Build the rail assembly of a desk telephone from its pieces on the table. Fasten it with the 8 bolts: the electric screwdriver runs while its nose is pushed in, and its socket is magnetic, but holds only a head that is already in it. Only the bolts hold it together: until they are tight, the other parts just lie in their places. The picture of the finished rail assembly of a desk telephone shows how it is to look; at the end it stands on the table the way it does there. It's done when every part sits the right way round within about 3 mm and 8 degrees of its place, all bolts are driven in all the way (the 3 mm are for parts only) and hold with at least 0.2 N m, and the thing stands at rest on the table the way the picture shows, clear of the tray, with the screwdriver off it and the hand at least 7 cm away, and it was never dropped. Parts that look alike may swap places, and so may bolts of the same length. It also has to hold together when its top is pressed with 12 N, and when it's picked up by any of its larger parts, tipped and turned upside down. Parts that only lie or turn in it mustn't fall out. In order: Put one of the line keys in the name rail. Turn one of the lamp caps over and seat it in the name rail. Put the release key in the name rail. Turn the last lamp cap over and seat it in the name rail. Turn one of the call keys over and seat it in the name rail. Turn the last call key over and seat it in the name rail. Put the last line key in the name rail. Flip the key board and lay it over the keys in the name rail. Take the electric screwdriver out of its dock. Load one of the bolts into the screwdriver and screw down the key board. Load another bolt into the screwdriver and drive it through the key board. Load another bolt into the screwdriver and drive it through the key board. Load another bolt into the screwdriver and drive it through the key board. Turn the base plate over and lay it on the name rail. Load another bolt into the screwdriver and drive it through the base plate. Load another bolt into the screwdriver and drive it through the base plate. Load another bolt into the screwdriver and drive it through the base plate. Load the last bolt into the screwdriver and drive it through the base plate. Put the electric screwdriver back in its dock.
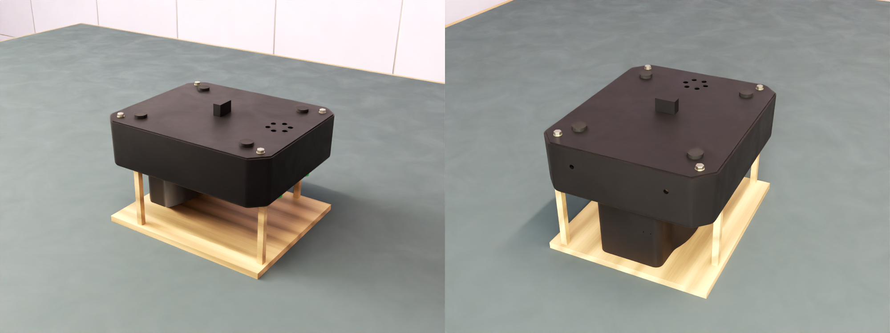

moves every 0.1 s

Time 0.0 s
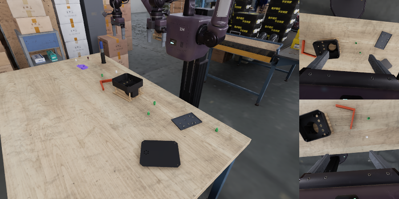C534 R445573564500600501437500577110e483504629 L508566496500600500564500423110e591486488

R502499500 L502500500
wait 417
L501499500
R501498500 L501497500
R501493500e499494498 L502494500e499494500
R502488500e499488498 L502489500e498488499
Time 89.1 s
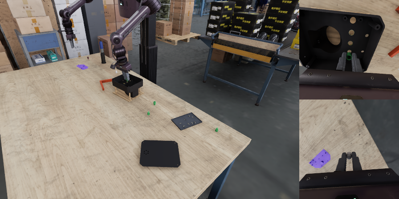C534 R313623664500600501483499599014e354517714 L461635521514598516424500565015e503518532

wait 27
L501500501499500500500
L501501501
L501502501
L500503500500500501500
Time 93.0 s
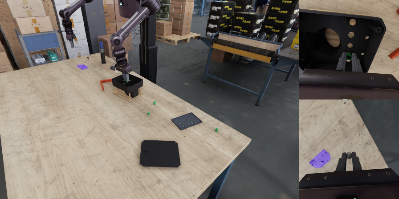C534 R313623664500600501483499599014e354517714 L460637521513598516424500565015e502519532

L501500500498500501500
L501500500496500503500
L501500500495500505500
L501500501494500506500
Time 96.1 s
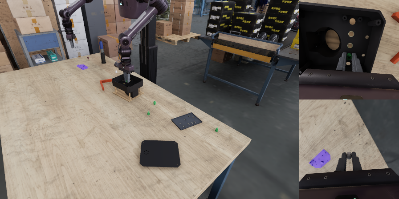C534 R313623664500600501483499599014e354517714 L461640521500600499424500565015e513518533

hold
hold
hold
hold
R504499498499500499500 L500496500
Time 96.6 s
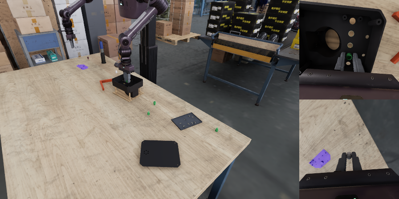C534 R313623664500600501483499599014e354517714 L461640521500600500424500565021e513518533

R508498494497500498500 L500493500
R517496486494500496500 L501486500
R526495478491500493500 L501479501500500500507
R535493472488500490500 L499474503501500501500
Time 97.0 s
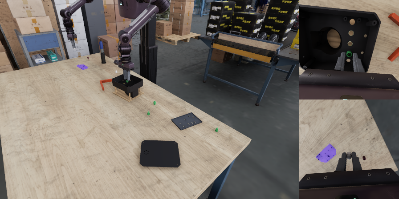C534 R320621657507600493483508598014e355517716 L460634521500600500424500565021e516516534

R541491466485500488500 L498473505503499503500
R543490463485501488500 L492473512508497506500
R543490462485500488500e502504503 L485475521514496510500
R544490462484500487500 L478478528520495514500
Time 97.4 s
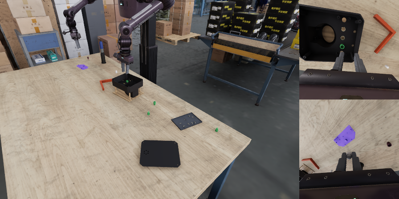C534 R339618641524593471487532594014e356519719 L457622527490599511422485561028e523513536

R545489462484500487500 L474482532525494517500
R545489462484500487500 L473483535527494518500e503500501
R545488462484500487500e502510498 L473482537528494518500
R543488464485500488500 L471480538530494518500
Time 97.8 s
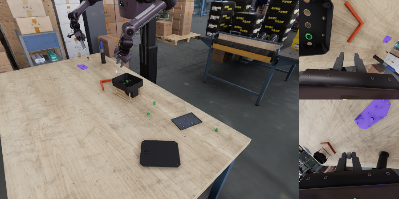C534 R358613624541577451496555584014e358523720 L444614541463581545427445540028e526512537

R540489466485500489500 L470479539532495519500
R541489466485501488500 L471479537531495518500
R544487465484500488500 L473477535530496517500
R544486466484500488500e503519489 L475477534530497516500
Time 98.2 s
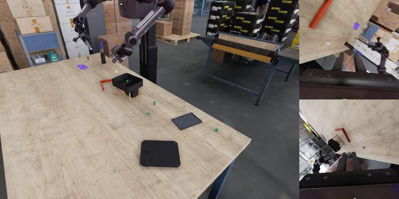C534 R377608609553556436508572569014e359531718 L431605557442540571444417502028e523519537

R544486467484500487500 L476479533528498514500
R543487468485501487500 L480483529522499511500
R541488468485501488500 L485488523516499508500
R541487467484500488500 L488493518509499505500
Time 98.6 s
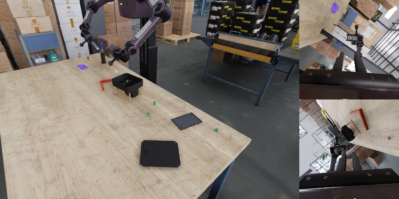C534 R396602594561529426523583551014e362542712 L422597569437504578459413472028e519531538

R540487468485500488500e512530476 L491497514
R535489472488501490500 L494499510501500501500
R528492478490501493500 L496500506
R519495486493500495500 L498500503
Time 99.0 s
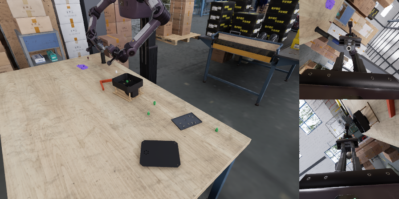C534 R411598581563504423536586535014e368554703 L419597573437500578461414469028e518534539

R510497493
R504498498499500499500
hold
hold
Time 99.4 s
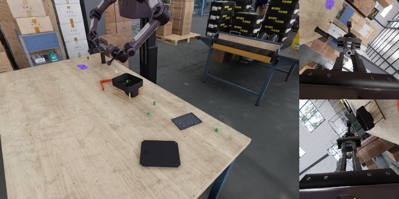C534 R414597578564500423539586532014e370556701 L419597573437500578461414469028e518534539

hold
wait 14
L499499503
L498499504
L497499506
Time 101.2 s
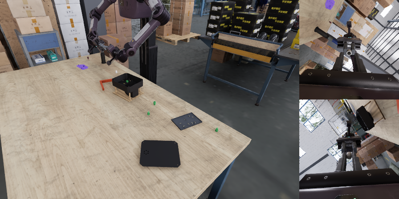C534 R414597578564500423539586532014e370556701 L418597573437500578461414469028e517534539

L496498508
L495498510
L495498510
L495499508
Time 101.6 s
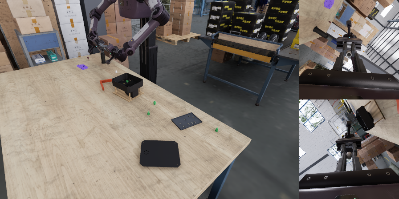C534 R414597578564500423539586532014e370556701 L416596577437500578461414469028e517534539

L497500505
hold
L500499501
L500499501500500500472
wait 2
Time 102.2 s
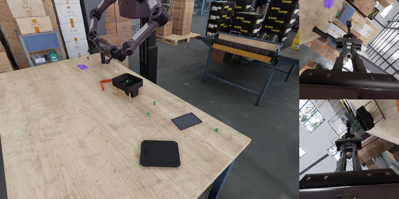C534 R414597578564500423539586532014e370556701 L415596578437500578461414469028e516535539

hold
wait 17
R500500501500500500514
R500500501500500500513
hold
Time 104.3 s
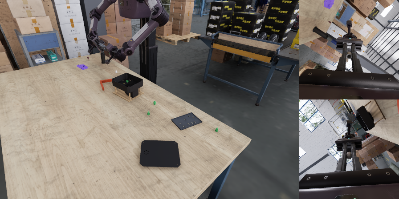C534 R414597578564500423539586532014e370556701 L415596578437501578460414469015e516535539

hold
hold
hold
hold
R499499503 L502500500
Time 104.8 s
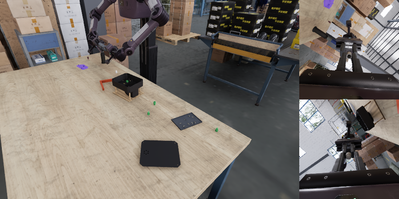C534 R414597578564500423539586532027e370556701 L415596578437500578461414469015e516535539

R496499506500500501500 L504500498499500500500
R491501512501500502500 L507502493496500498500
R487504518502500504500 L511505488492500496500
R482509527504500509500e488481516 L519509481485501492500
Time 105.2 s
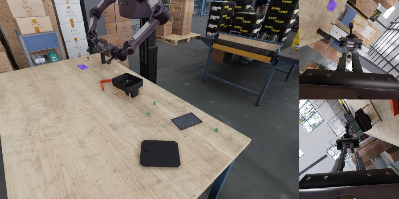C534 R410598583563504423536587534027e368553705 L418598574437507577458413474015e518531538

R478513534506499513500 L526513474478501489500
R472515539509498517500 L530516469473502487500
R469518543510498519500 L533518468471503485500
R468518544510497520500 L535519465469504483500
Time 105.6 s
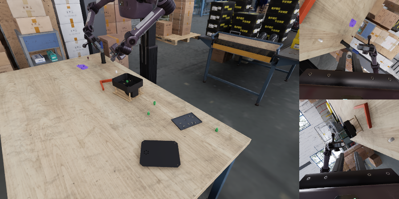C534 R398605599561529426513588545027e363540716 L431605561444547568442419508015e525518537

R469518545511496520500 L537520462468505482500
R469518544511495520500e495472516 L536519461470506481500
R470518544512495519500 L535518462471507481500
R468519544512494519500 L535517460470507481500
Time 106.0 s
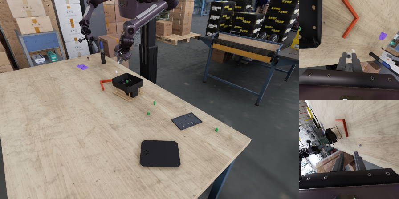C534 R384613619552558437484579559027e361528725 L447613544468585541425450544015e529513538

R466520545512493519500 L535516459471507481500
R464522547513493519500 L531515465475506483500
R464523549514492520500 L525516473480505485500
R466523549514491519500e499490503 L517520482486503490500
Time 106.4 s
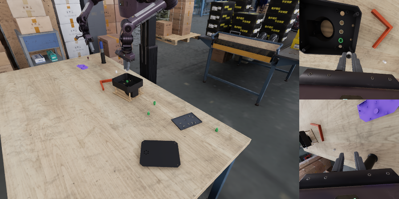C534 R368623639537582455456558569027e362523730 L461621528494600508423491563015e526513537

R466521548514492517500 L511523489492502494500e484504494
R466520546514492516500 L506520495496501497500
R467520547515491516500 L502514499
R467520547515491516500 L502510502
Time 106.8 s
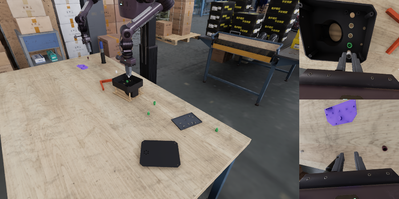C534 R353632660519596478435529571027e362520731 L464629525500600500424500565015e522514535

R469519545514491514500 L501505501
R475518537512492512500
R481518527510495509500 L500500501
R489516516506497505500
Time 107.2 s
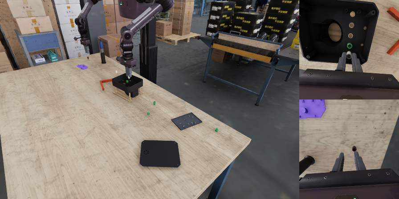C534 R341640677502600498425503566027e362521730 L464631525500600500424500565015e521515535

R496513507503498503500
R499509503
R500505501
R501502501
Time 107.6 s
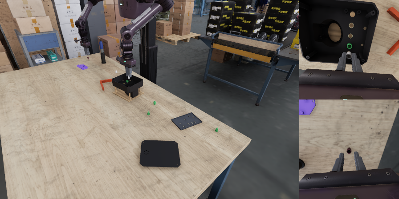C534 R339645678500600500424500564027e361523728 L464631525500600500424500565015e521515535

R501501500
R501500500
hold
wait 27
L501500501
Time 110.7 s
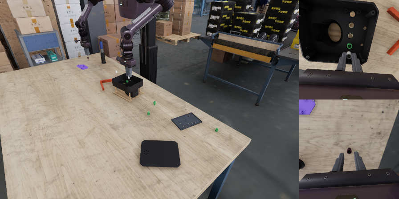C534 R339645678500600500424500565027e361523728 L464631525500600500424500565015e521515535

L502500502
L504500504
L504503505
L504507504
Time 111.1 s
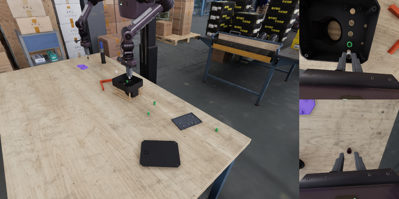C534 R339645678500600500424500565027e361523728 L465632527500600500424500565015e522515535

L503509503500500499500
L501509502
L501507501
L501505500
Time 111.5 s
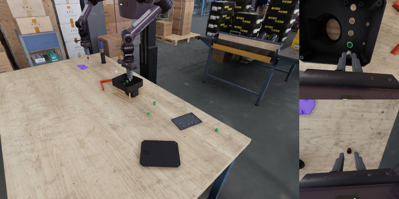C534 R339645678500600500424500565027e361523728 L465636527501600500424501565015e520517535

hold
L500500501
L500500501
hold
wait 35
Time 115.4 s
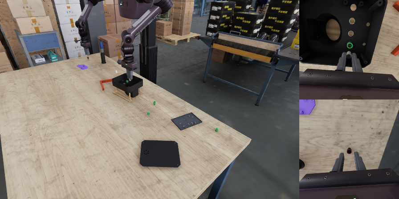C534 R339645678500600500424500565027e361523728 L465637527501600500424501565015e519517535

R501502500e497499494
R501506500
R500510500
R501513501
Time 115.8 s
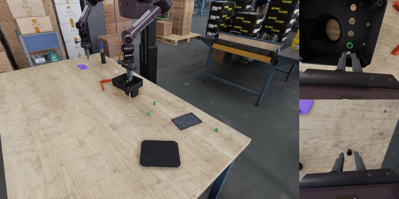C534 R339649678500600500424500565027e360524725 L465637527501600500424501565015e519517535

R501512501
R501510501
R501506500
R501503501
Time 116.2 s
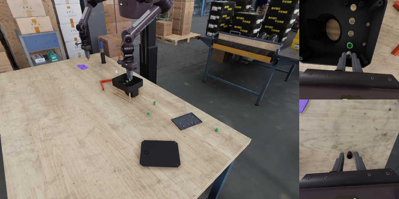C534 R340653678500600500424500565027e360527723 L465637527501600500424501565015e519517535

hold
hold
R500499500500500500473
hold
hold
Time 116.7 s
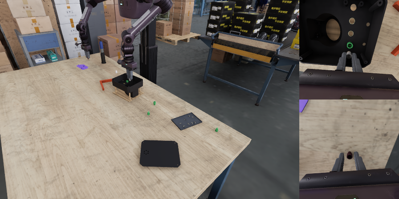C534 R340653678500600500424500565027e360527723 L465637527501600500424501565015e519517535

R501500501
hold
hold
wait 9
L501499501500500501514
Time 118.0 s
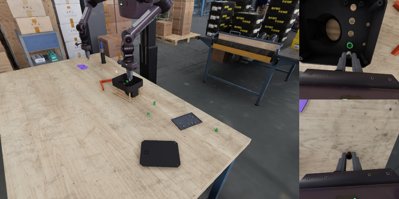C534 R340653678500600500424500565015e360527723 L465637527501600500424501565015e519517535

L501499501500500501506
L501500501500500500500
hold
hold
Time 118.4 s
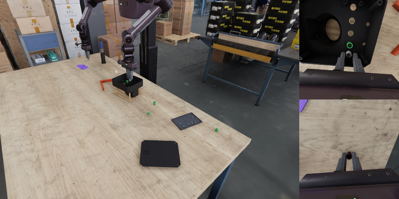C534 R340653678500600500424500565015e360527723 L465637527501600500424500565021e519517535

L501499500
R500498500 L500497500
R500495500 L499493499
R500492501 L498487498500500500507
R500490501 L498480498
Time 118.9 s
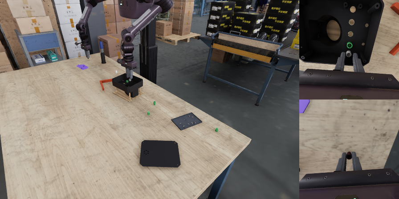C534 R339651678500600500424500564015e360526724 L465634526501600500424500565021e520516535

R500490501 L497478503
R501490501 L493479512500501500500
R501493501 L487484523500502500500
L482492534500503500500
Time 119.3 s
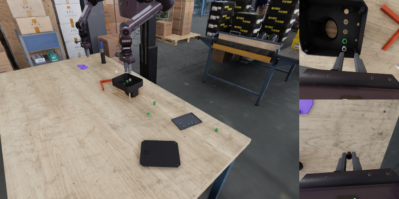C534 R339647678500600500424500565015e361524726 L461625531500600500425500566028e522514535

L478500542500503500500
L477506547500503500500
L478509549500503500500e464510493
R501499500 L478511548500503500500
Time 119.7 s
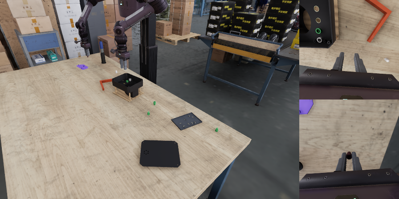C534 R339648678500600500424500565015e361524726 L451627551501600500428500570028e510517533

L478512546500504500500
L477513546500504500500
L476512546500503501500
L478512545500503501500
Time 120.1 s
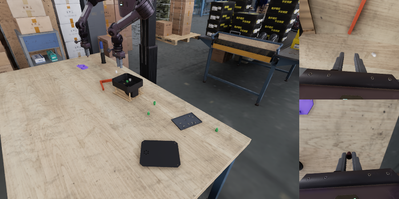C534 R339647678500600500424500565015e361524726 L440633572500600500432501573028e491526533

L479512543500504500500
L479512542500503500500
L482512537500503501500
L487513530e472513517
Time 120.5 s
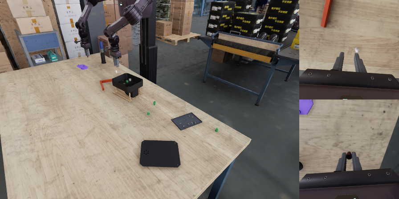C534 R339648678500600500424500565015e361524726 L430639590500600499436501577028e473535540

L491513520500501500500
L496513510500501500500
L499510503
L501506500
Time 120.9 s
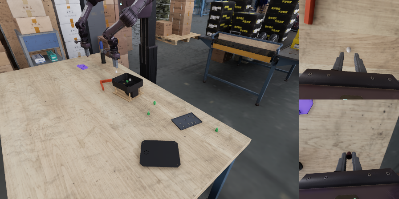C534 R339648678500600500424500565015e361524726 L427644596501600499437501578028e467539545

L501503500
L501501500
hold
hold
hold
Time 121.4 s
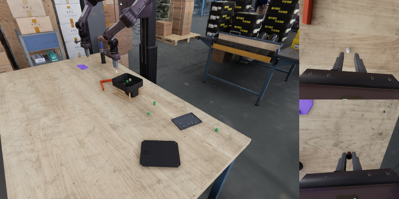C534 R339648678500600500424500565015e361524726 L427645596500600499437501578028e467539545

hold
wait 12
L501501500
L501505500
L502509500
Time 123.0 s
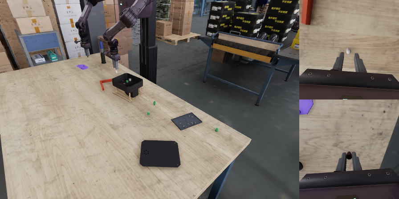C534 R339648678500600500424500565015e361524726 L427647596500600499437501577028e467539545

L502513499
L501515499
L501514500
L501511500
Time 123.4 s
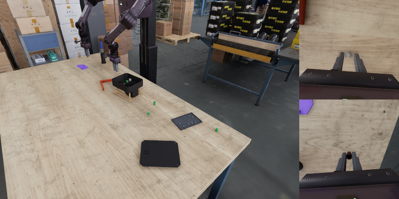C534 R339648678500600500424500565015e361524726 L427653596500600499437501578028e467542547

L502507500
L502504500
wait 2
L501500500500500500472
hold
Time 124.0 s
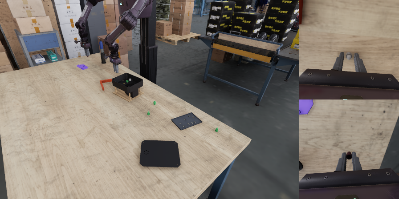C534 R339648678500600500424500565015e361524726 L427655596500600499437501578028e467544548

hold
hold
hold
hold
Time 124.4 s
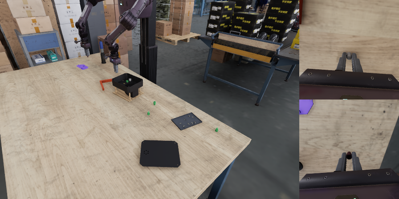C534 R339648678500600500424500565015e361524726 L427655596501600499437501578015e467544548

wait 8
L501499500
R501495500 L501495499
R501490500 L501491499
R501483500 L502483500
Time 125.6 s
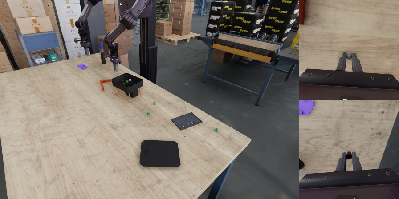C534 R339645678500600500424500564015e361523727 L427652595500600499437501578015e467543547

R502476500 L502475501
R502469500 L502467500
R501465500 L502461499
R501461500 L502459500
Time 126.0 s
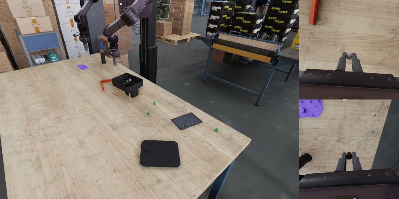C534 R339631678500600500424500565015e363518733 L428637595500600499437501578015e469537543

R502458500 L502459501e498479492
R503460500 L501462500
R502463500 L499467499e495479495
R501467500 L500477500e493480496
